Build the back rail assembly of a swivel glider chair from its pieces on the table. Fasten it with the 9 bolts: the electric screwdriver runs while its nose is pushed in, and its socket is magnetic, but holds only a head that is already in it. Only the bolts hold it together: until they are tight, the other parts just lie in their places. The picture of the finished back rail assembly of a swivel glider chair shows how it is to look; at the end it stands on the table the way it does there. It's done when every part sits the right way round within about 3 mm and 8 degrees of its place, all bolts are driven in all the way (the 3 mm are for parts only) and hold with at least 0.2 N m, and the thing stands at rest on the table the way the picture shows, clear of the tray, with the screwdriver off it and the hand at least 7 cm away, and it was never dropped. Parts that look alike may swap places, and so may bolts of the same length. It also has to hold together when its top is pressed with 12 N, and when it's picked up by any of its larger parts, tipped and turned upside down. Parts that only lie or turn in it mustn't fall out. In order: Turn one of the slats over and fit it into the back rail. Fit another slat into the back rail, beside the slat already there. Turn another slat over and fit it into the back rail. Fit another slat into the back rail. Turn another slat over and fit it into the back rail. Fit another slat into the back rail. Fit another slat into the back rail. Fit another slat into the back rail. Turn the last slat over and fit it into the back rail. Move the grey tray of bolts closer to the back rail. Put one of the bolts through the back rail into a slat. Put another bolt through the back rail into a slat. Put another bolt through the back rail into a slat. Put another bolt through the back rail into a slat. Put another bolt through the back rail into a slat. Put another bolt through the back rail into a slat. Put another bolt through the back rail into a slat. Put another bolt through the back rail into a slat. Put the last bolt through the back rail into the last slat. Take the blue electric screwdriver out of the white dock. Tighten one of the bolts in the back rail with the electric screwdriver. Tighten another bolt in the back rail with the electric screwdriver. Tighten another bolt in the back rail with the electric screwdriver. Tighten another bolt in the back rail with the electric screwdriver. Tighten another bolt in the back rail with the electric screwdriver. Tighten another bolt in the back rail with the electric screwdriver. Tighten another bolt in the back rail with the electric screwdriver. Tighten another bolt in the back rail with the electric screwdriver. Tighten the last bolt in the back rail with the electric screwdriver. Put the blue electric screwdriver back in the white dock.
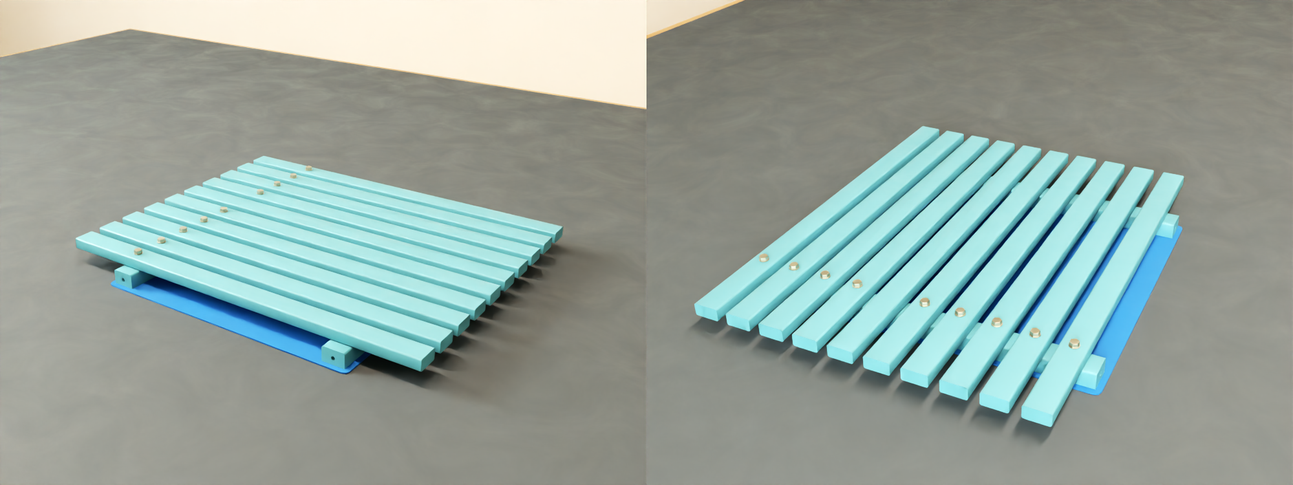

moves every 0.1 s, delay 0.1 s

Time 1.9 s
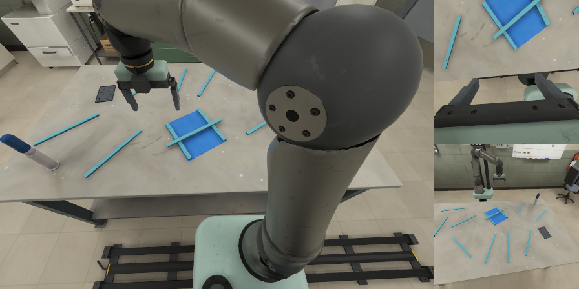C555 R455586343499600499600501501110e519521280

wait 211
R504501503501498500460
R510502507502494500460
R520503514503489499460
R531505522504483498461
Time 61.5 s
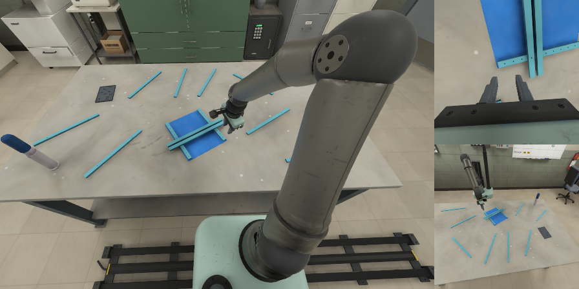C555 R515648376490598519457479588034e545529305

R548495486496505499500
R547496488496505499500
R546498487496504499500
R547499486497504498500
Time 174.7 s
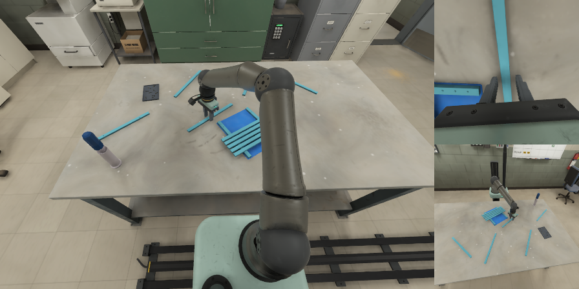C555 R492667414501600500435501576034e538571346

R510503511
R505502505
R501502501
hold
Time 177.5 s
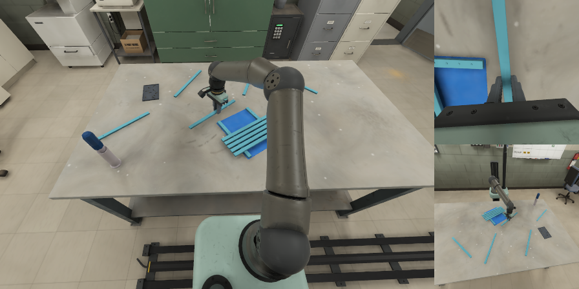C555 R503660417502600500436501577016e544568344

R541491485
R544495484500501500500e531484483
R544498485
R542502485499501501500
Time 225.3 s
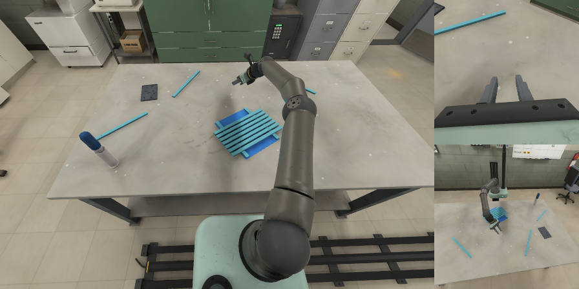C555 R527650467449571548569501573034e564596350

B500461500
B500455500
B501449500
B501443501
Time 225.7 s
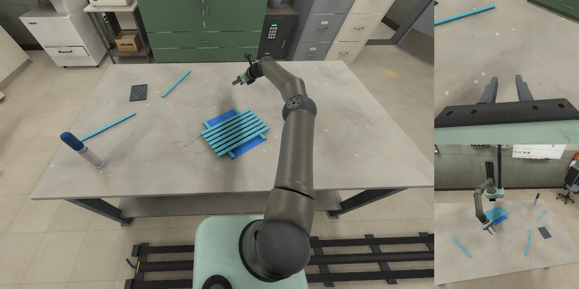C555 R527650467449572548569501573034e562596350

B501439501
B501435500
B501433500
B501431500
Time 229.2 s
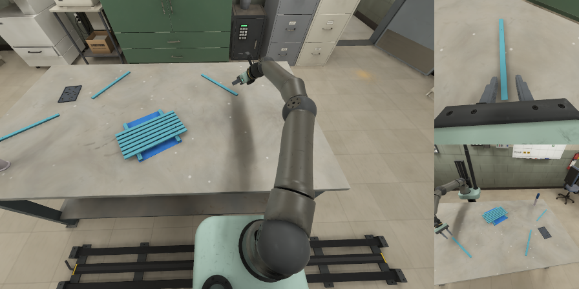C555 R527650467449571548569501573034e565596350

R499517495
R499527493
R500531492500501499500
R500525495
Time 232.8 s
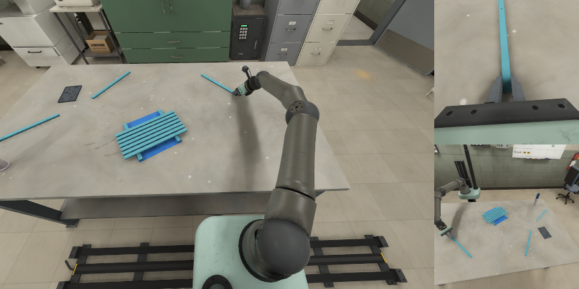C555 R526666464450572548569501572016e569600349

R500484488
R500482477500501501500
R500484465500502501500
R501488455500502500500
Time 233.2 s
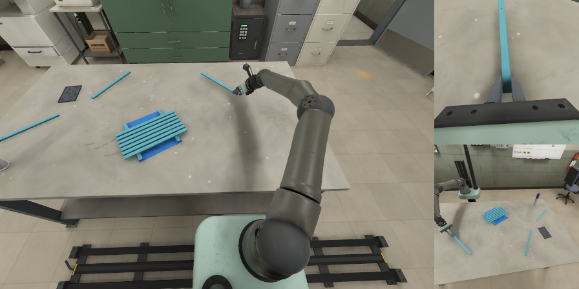C555 R526659456450572549570501571016e574591345

R500492449
R499495446499501500500
R498497446499502500500
R498499447
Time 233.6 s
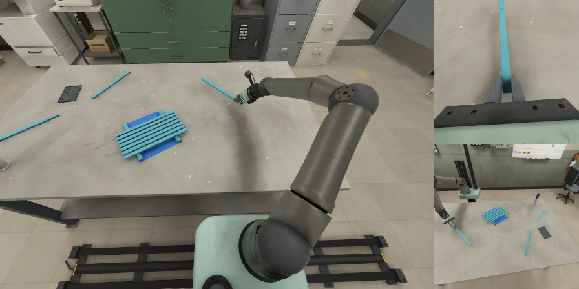C555 R526656434452572550573500569016e584572332

R499501448499501500500
R500502449499502500500
R500503449500502500500
R500506452500501500500
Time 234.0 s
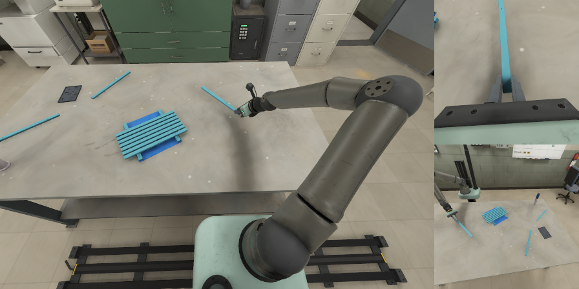C555 R526657411454572551575500566016e588559320

R499512459499501500500
R498516469
R498516481500501500500
R500514490
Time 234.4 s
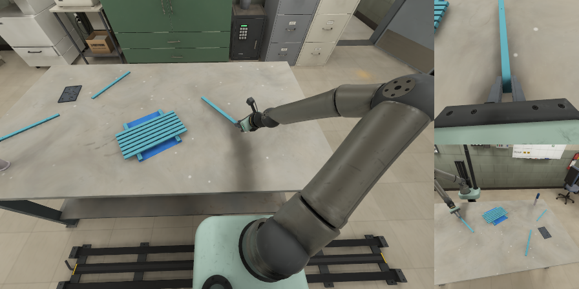C555 R525662395455573552576500565016e590554314

R500510496
R500506499
R499504500
hold
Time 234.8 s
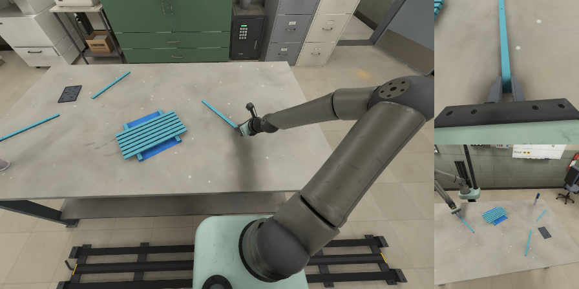C555 R525666393455573552576500565016e590556315

hold
hold
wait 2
R500500501499500500518
R500500501500500500500
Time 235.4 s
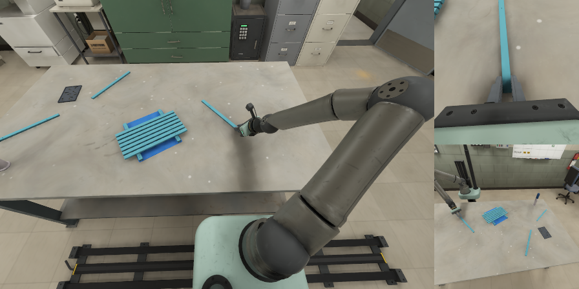C555 R525666393455572552576500565016e590557315

R500500500
R499500501499500499500
R497498505496500497500
R490498512492500493500
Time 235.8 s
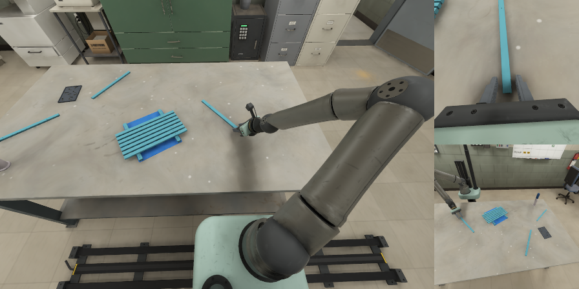C555 R525666393456573552576500565034e589556316

R483499519487500489500
R477499525483500486500e425482525
R475498528481500484500
R474499531481500482500
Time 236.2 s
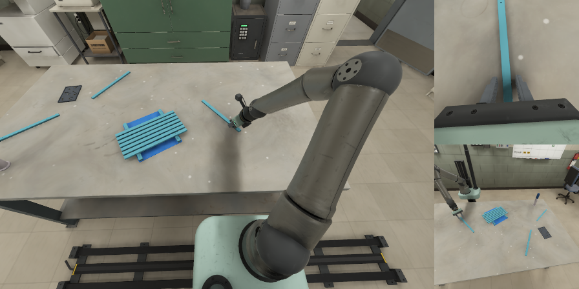C555 R518666401466587537576502565034e566548324

R471500535482500483500
R469503537484500485500
R469505536487500488500
R471506533490500490500
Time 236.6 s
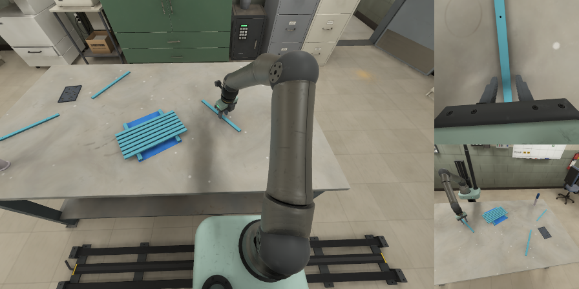C555 R506665416489599511576502565034e539557338

R478506525492501493500
R485506516495500495500
R494504507
R498503502
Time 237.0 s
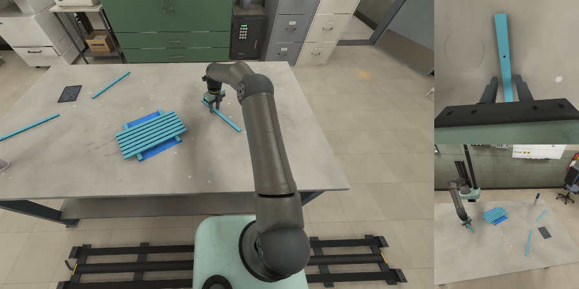C555 R496668427500600498576501565034e525577348

hold
hold
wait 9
R500502501500500500466
hold
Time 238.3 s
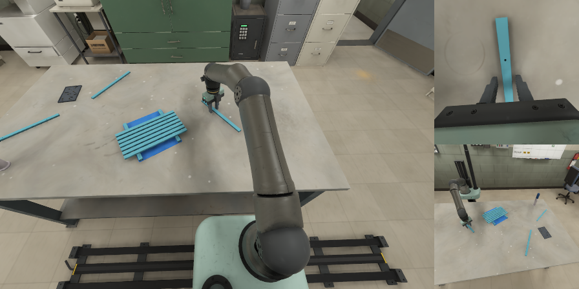C555 R495668427501600498576501565034e524578349

hold
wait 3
R501501500
R501497500
R501491499500501500500
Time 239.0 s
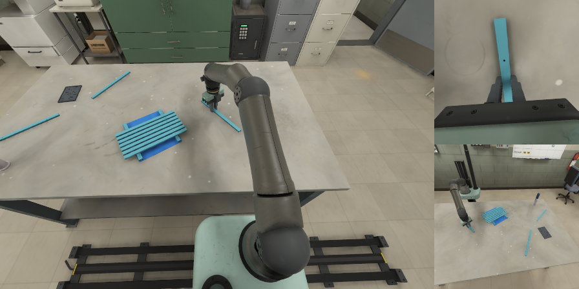C555 R495668427501600498576501565016e524578349

R497482496500504500500
R491477490500509500500
R483478480500517500500
R476481472500525500500
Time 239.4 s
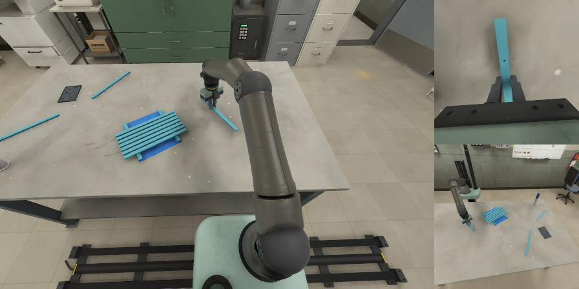C555 R493660424500600498583501556016e523572346

R472485467500529500500
R470488465500530500500
R470491463500531500500
R470493461500532500500
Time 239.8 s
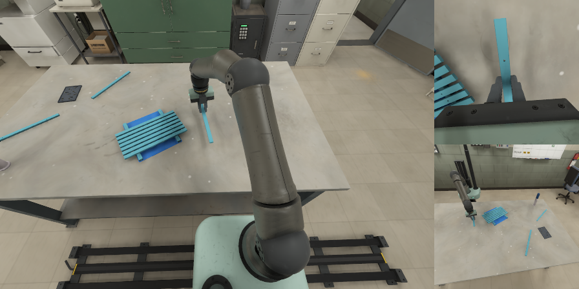C555 R480654410500600499599501516016e517559337

R470496460499531500500
R470498460499531500500
R469499461500531500500
R468500462500531500500
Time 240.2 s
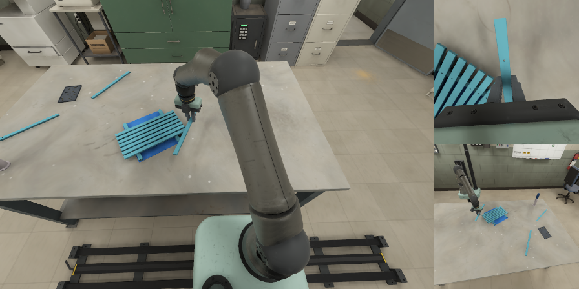C555 R466653393499600499595501468016e508550327

R468504463500532500500
R468507463500531500500
R470508465500530500500
R472508469500528500500
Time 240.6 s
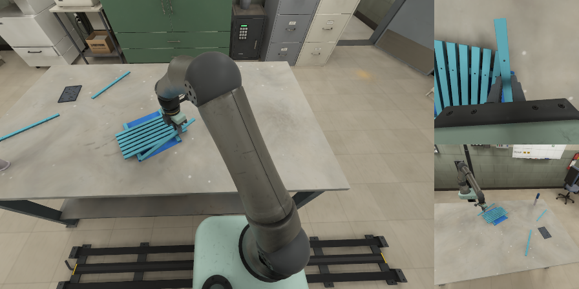C555 R452655377499600500570501428016e497546317

R479507477500521501500
R487506485500513501500
R495503493500506500500
R498501498500502500500
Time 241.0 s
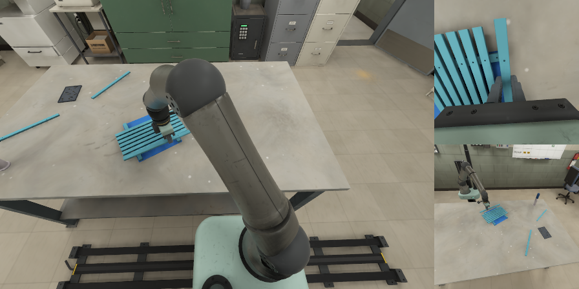C555 R444658369498600500547501412016e490545311

hold
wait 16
R500501500
R500506501500501499500
R500512501501501498500
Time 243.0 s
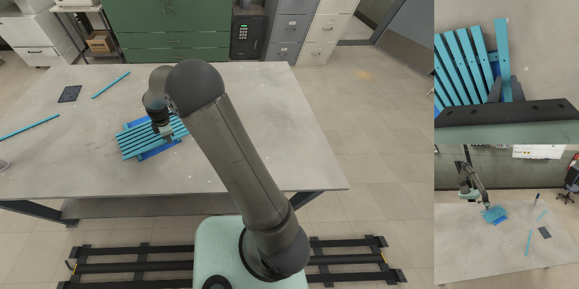C555 R444658368498600500546501411016e490545310

R501512502
R502509502500500499500
R501506502
R499504500
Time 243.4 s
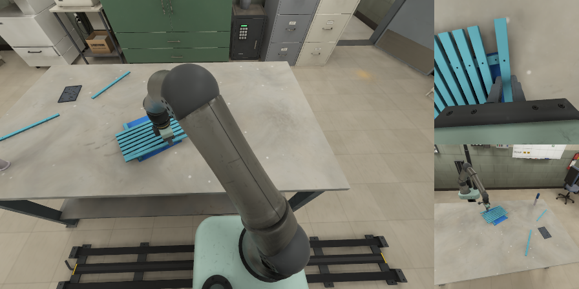C555 R444663369500600501546501411016e487548312

R499503498
R499503498
R499503499
R499503500
